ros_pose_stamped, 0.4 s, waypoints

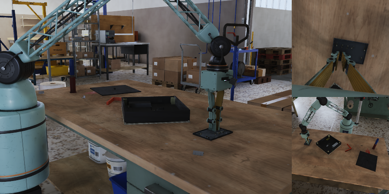R 669 -600 26, 0 0 -100, -100 -2 0, 12. Base. Camera -323 -1336 419, 62 75 -22, 77 -64 0
pose: {position: {x: 0.6694, y: -0.6004, z: 0.0257}, orientation: {x: 0.715, y: -0.699, z: -0.001, w: 0.003}}
gripper: {position: 0.0120}
base: {forward: 0.0000, left: 0.0000, turn_left: 0.000}

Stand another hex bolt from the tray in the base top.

pose: {position: {x: 0.6696, y: -0.6001, z: 0.0235}, orientation: {x: 0.714, y: -0.700, z: 0.000, w: 0.000}}
gripper: {position: 0.0059}
base: {forward: 0.0000, left: -0.0007, turn_left: 0.000}
